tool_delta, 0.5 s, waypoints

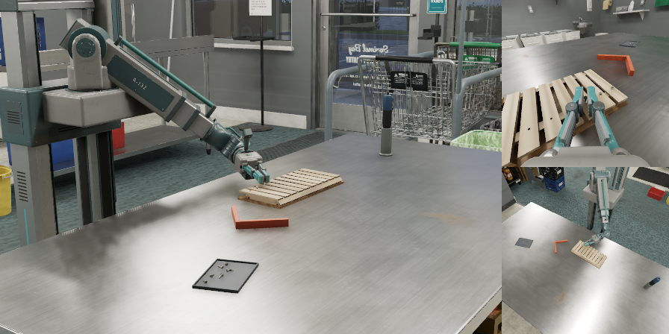R 27 529 1942, 38 17 -91, -92 1 -38, 6. Base. Camera 578, 0 25 97, 100 1 0

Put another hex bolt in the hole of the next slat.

R493500501500500500494
